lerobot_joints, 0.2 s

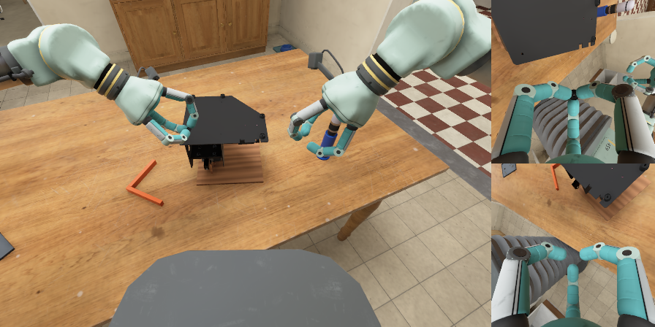R joints 89 50 -71 118 -97 90 -64, 426 -116 298, 0 54 -84, 28 -81 -52, 24, tips 0 -20 132, 17 10 132, -18 10 133. L joints 98 52 -94 107 -73 65 -35, 474 115 280, -1 -70 -71, 47 -63 61, 9, tips 0 14 132, 10 -5 130, -11 -6 130. Torso joints 352. Base. Camera 102 -1 622, 63 -1 -77, -1 -100 0
{"right_j1.pos": 88.7, "right_j2.pos": 50.5, "right_j3.pos": -71.5, "right_j4.pos": 117.7, "right_j5.pos": -96.9, "right_j6.pos": 89.6, "right_j7.pos": -64.2, "right_grip.pos": 17, "right_thumb_x.pos": 0.0, "right_thumb_y.pos": -19.7, "right_thumb_z.pos": 132.2, "right_index_x.pos": 17.0, "right_index_y.pos": 9.8, "right_index_z.pos": 132.2, "right_middle_x.pos": -17.6, "right_middle_y.pos": 9.9, "right_middle_z.pos": 132.7, "left_j1.pos": 97.6, "left_j2.pos": 52.5, "left_j3.pos": -94.4, "left_j4.pos": 107.0, "left_j5.pos": -73.1, "left_j6.pos": 65.3, "left_j7.pos": -34.7, "left_grip.pos": 6, "left_thumb_x.pos": 0.0, "left_thumb_y.pos": 13.9, "left_thumb_z.pos": 131.6, "left_index_x.pos": 10.4, "left_index_y.pos": -5.3, "left_index_z.pos": 129.9, "left_middle_x.pos": -10.7, "left_middle_y.pos": -5.9, "left_middle_z.pos": 130.4, "t1.pos": 352.5, "forward.pos": 0.0, "left.pos": 0.0, "turn_left.pos": 0.0}

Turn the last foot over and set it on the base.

{"right_j1.pos": 104.6, "right_j2.pos": 45.4, "right_j3.pos": -86.1, "right_j4.pos": 114.9, "right_j5.pos": -108.5, "right_j6.pos": 111.7, "right_j7.pos": -65.0, "right_grip.pos": 17, "right_thumb_x.pos": 0.0, "right_thumb_y.pos": -19.7, "right_thumb_z.pos": 132.2, "right_index_x.pos": 17.7, "right_index_y.pos": 10.1, "right_index_z.pos": 131.8, "right_middle_x.pos": -17.4, "right_middle_y.pos": 9.7, "right_middle_z.pos": 132.6, "left_j1.pos": 109.1, "left_j2.pos": 42.0, "left_j3.pos": -104.9, "left_j4.pos": 101.6, "left_j5.pos": -85.1, "left_j6.pos": 77.9, "left_j7.pos": -30.8, "left_grip.pos": 0, "left_thumb_x.pos": 0.0, "left_thumb_y.pos": 10.4, "left_thumb_z.pos": 129.6, "left_index_x.pos": 7.4, "left_index_y.pos": -3.3, "left_index_z.pos": 128.0, "left_middle_x.pos": -7.7, "left_middle_y.pos": -1.9, "left_middle_z.pos": 127.4, "t1.pos": 354.4, "forward.pos": 0.0, "left.pos": 0.0, "turn_left.pos": 0.0}
